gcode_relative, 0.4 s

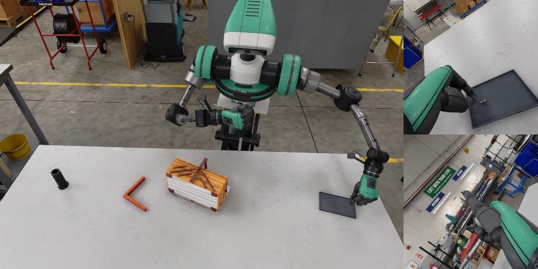R 442 88 432, -62 76 21, 79 60 14, 0, tips 68 94 80, 22 33 67, 5 30 59, -11 27 54, -27 33 65. L 494 545 46, 7 -20 -98, -100 -4 -7, 0, tips 14 -43 124, 17 -50 125, 6 -45 65, -10 -43 58, -21 -41 52. Base. Camera 1273 101 1053, -70 -19 -69, -26 97 -1

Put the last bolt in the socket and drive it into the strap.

T2 G91 G1 X0.0 Y0.0 Z0.0 A0.0 B0.0 C0.0 S59.5
T2 M100 (thumb) -0.1 54.7 2.3
T2 M100 (index) -3.1 -54.7 1.7
T2 M100 (middle) 0.0 0.7 5.7
T2 M100 (ring) 0.4 1.4 4.8
T2 M100 (little) 0.1 0.7 3.4
